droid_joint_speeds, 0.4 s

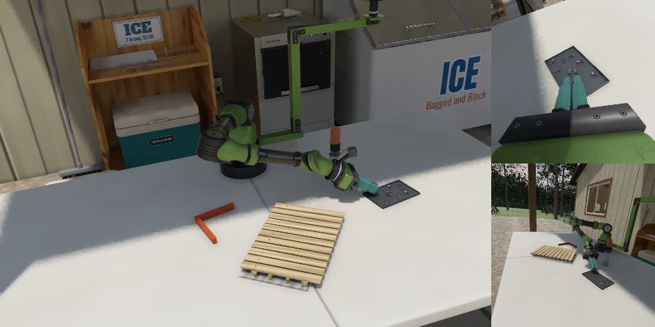R joints 34 82 72 126 42 -20 60, 342 323 794, 22 84 -50, 97 -25 0, 6. Camera 1477 -346 1622, -85 20 -49, 27 96 -8

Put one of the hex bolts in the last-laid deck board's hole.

[0.12, -1.14, -0.33, 0.00, 0.42, 0.79, -0.09, 0.96]
